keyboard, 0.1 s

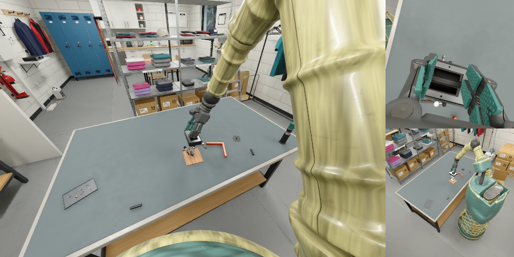R -7 469 568, -45 88 -14, -30 0 95, 52. Base. Head -9 38. Camera 711, 0 62 79, 100 0 0

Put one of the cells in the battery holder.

> f2 s1 x3
